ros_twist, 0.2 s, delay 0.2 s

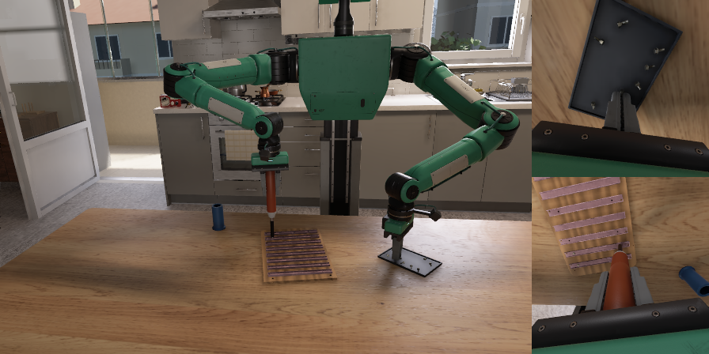R 492 -222 176, -1 0 -100, 21 -98 0, 29. L 567 155 15, 0 -1 -100, 88 -47 0, 2. Base. Camera 1617 -32 606, -93 -17 -32, -17 99 -4

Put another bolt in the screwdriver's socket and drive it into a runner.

right_twist: {linear: {x: -0.003, y: 0.002, z: -0.010}, angular: {x: 0.00, y: 0.00, z: 0.00}}
right_gripper: {position: 0.000}
left_twist: {linear: {x: 0.000, y: 0.000, z: 0.000}, angular: {x: 0.00, y: 0.00, z: 0.00}}
left_gripper: {position: 0.000}
cmd_vel: {linear: {x: 0.000, y: 0.000}, angular: {z: 0.00}}
